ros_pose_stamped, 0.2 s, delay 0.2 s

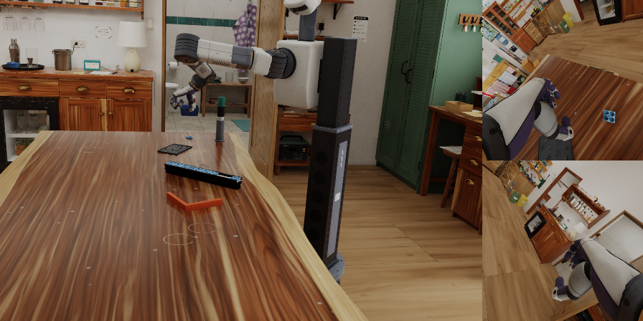R 561 -380 304, 48 -14 -87, 88 4 48, 26, tips 16 19 106, 17 76 107, 6 44 74, -10 40 66, -21 39 60. L 547 230 145, 9 0 -100, -92 -39 -8, 26, tips 17 -18 106, 16 -76 107, 6 -43 74, -10 -40 66, -21 -39 59. Base. Camera -989 1918 574, 55 -79 -28, -81 -58 5
right_pose: {position: {x: 0.5606, y: -0.3799, z: 0.3038}, orientation: {x: 0.683, y: 0.684, z: 0.122, w: 0.226}}
right_gripper: {position: 0.0262}
right_thumb: {thumb_x: 0.0163, thumb_y: 0.0185, thumb_z: 0.1064}
right_index: {index_x: 0.0167, index_y: 0.0758, index_z: 0.1075}
right_middle: {middle_x: 0.0064, middle_y: 0.0437, middle_z: 0.0738}
right_ring: {ring_x: -0.0099, ring_y: 0.0401, ring_z: 0.0658}
right_little: {little_x: -0.0211, little_y: 0.0390, little_z: 0.0598}
left_pose: {position: {x: 0.5466, y: 0.2301, z: 0.1454}, orientation: {x: -0.834, y: 0.550, z: -0.037, w: 0.026}}
left_gripper: {position: 0.0264}
left_thumb: {thumb_x: 0.0167, thumb_y: -0.0182, thumb_z: 0.1065}
left_index: {index_x: 0.0162, index_y: -0.0758, index_z: 0.1075}
left_middle: {middle_x: 0.0060, middle_y: -0.0434, middle_z: 0.0738}
left_ring: {ring_x: -0.0103, ring_y: -0.0404, ring_z: 0.0660}
left_little: {little_x: -0.0209, little_y: -0.0391, little_z: 0.0591}
base: {forward: 0.0000, left: 0.0000, turn_left: 0.000}

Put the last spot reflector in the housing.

right_pose: {position: {x: 0.5609, y: -0.3809, z: 0.3031}, orientation: {x: 0.683, y: 0.684, z: 0.121, w: 0.226}}
right_gripper: {position: 0.0264}
right_thumb: {thumb_x: 0.0164, thumb_y: 0.0191, thumb_z: 0.1064}
right_middle: {middle_x: 0.0064, middle_y: 0.0439, middle_z: 0.0732}
right_ring: {ring_x: -0.0099, ring_y: 0.0410, ring_z: 0.0658}
right_little: {little_x: -0.0210, little_y: 0.0390, little_z: 0.0598}
left_pose: {position: {x: 0.5469, y: 0.2290, z: 0.1454}, orientation: {x: -0.834, y: 0.551, z: -0.037, w: 0.026}}
left_gripper: {position: 0.0266}
left_thumb: {thumb_x: 0.0166, thumb_y: -0.0181, thumb_z: 0.1066}
left_index: {index_x: 0.0158, index_y: -0.0760, index_z: 0.1072}
left_middle: {middle_x: 0.0060, middle_y: -0.0434, middle_z: 0.0739}
left_ring: {ring_x: -0.0103, ring_y: -0.0404, ring_z: 0.0653}
left_little: {little_x: -0.0208, little_y: -0.0391, little_z: 0.0591}
base: {forward: -0.0517, left: 0.0505, turn_left: -0.108}
